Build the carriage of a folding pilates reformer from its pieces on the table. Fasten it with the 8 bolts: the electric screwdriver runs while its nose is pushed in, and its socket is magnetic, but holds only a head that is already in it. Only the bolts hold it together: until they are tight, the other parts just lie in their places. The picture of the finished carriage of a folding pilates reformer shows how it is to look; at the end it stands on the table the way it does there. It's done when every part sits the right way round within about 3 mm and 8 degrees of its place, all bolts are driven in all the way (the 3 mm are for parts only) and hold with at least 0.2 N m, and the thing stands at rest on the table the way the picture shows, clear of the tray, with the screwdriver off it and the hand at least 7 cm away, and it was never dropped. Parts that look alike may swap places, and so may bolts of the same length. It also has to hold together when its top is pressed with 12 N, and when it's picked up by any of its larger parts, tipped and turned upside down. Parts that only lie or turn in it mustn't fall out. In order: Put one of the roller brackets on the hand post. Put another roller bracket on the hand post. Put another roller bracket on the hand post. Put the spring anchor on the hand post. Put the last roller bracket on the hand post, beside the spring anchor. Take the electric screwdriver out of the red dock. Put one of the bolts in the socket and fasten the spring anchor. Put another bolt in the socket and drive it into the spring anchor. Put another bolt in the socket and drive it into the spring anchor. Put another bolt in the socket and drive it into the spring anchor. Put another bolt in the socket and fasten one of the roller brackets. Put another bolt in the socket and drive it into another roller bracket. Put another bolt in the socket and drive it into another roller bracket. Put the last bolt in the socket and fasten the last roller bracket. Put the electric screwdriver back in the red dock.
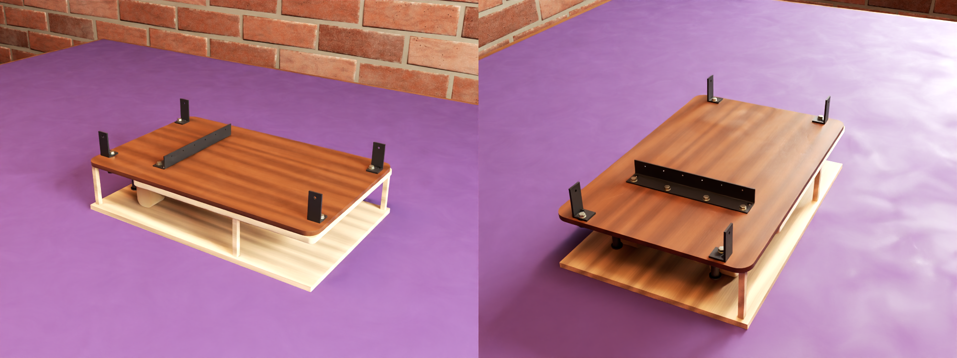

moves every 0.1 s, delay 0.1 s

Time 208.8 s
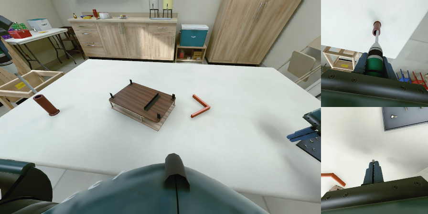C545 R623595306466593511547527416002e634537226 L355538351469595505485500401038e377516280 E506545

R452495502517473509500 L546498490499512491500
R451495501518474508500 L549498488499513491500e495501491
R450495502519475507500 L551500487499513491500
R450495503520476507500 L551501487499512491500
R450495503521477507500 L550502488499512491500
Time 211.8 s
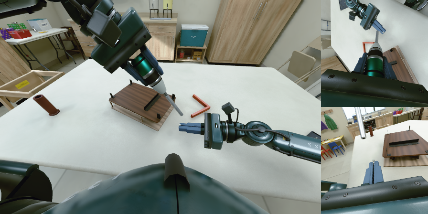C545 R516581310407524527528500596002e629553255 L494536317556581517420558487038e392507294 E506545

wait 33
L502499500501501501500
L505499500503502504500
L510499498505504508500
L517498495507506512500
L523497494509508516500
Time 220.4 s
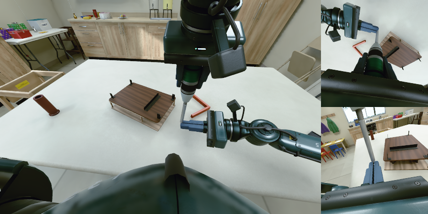C545 R516576309406521528528499596002e630553253 L516537312508594533402501519038e438483299 E506545

R498500501 L500499500500505501500
R499500502
R501499502 L500499499500498500500
L500499499500496499500
R501499500 L499500499499497500500
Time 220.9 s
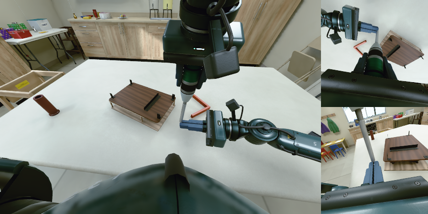C545 R516576310406521527527499596002e629554254 L516537312508594534403500522038e437484300 E506545

R500499498
hold
hold
L500500500
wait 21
R500499500500500501500
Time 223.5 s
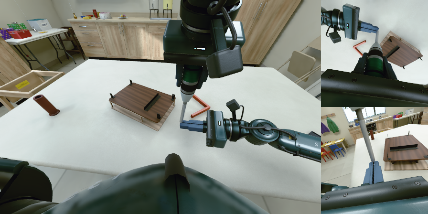C545 R516576309406521527528499596002e630553253 L516537312508594533402501521038e437484300 E506545

hold
hold
hold
R500499500500500500514
R500499500500500500508
hold
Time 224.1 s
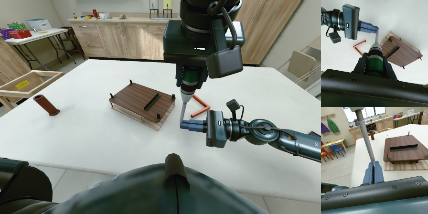C545 R516576309406520527528499596008e630553253 L516537312507594533402500521038e437484300 E506545

hold
hold
R500501500 L500497500
R501502499 L500496500
R505503498 L499495501
R509503497 L497494502
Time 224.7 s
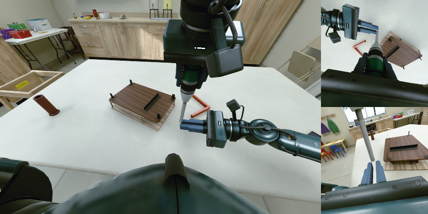C545 R516576309406520527528499596009e630554253 L516537312507594533402500521038e438484300 E506545

R516501496499500499500 L491495507500499500500
R523498495498500499503 L485497514
R530499494495501496503 L478502521500498500500
R536502494490503492496 L473505527500497500500e474509502
R540505495484505489500 L469506530500497500500
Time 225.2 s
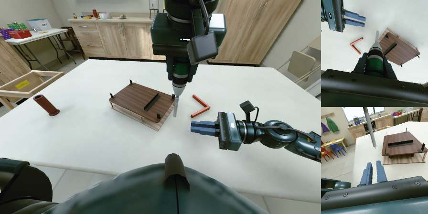C545 R527576307407524527529502596012e633549242 L510536318507594533402500519038e431486301 E506545

R543508495479506486500 L468505531500497500500
R546510497477509484500 L468507531500497500500
R548512498477511483500 L469508531500497500500
R549512497477512483500 L472508528501497500500e480510500
R550511497477514483500 L475509524500497500500
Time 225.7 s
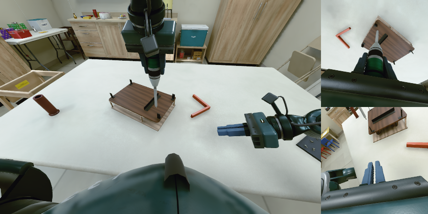C545 R551580305422557524546527585007e634538228 L493540335505594533401501513038e416493302 E506545

R551511496479516484500 L482512517500498500500
R552511497480517484500 L488516511
R553510498482518485500 L494517504
R553509498484519486500 L499516501
R552508498485520487500 L500512499
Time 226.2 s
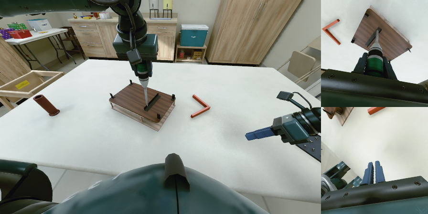C545 R580586303449584516577537552007e634535223 L484548344504594534401501511038e410499303 E506545

R551508498486520487500 L500507499
R551508497488520487500
R551507498489521488500e500504501 L500500500
R550507498491522490500 Le501497499
R548508498492522490500e500502502
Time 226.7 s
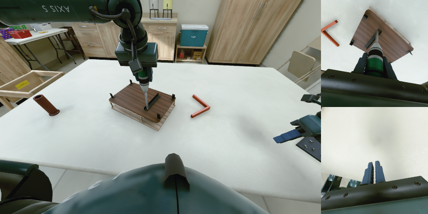C545 R608590301475596508596524510007e633534223 L484552344504594534401501510038e409500304 E506545

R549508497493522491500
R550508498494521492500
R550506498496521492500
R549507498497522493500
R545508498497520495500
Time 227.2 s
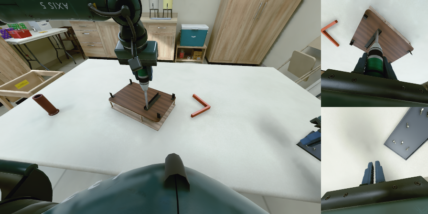C545 R636593300492600503594508467007e633534224 L484551344504594534401501511038e409500303 E506545

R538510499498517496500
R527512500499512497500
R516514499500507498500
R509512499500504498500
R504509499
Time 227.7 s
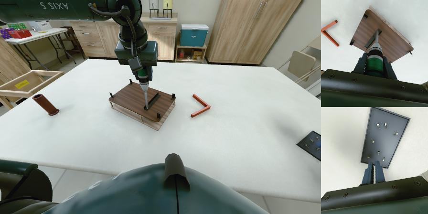C545 R654599299499600500582501442007e634537227 L484551344504594534401501510038e409500303 E506545

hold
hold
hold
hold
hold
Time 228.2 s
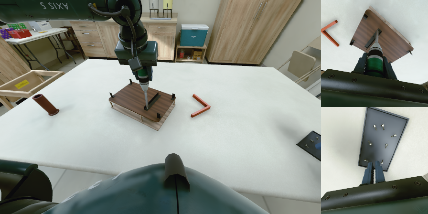C545 R655602299500600500581500441007e634537227 L484551344504594534401501510038e409500303 E506545

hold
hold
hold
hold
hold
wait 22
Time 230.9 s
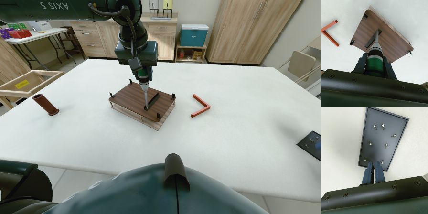C545 R655601299500600500581500441007e634537227 L484551344504594534401501510038e409500303 E506545

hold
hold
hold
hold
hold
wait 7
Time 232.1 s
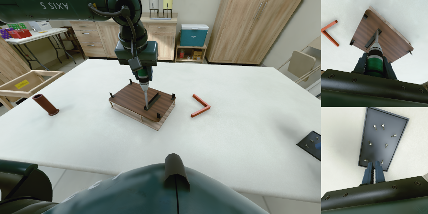C545 R655601299500600500581500441007e634537227 L484551344504594534401501510038e409500303 E506545

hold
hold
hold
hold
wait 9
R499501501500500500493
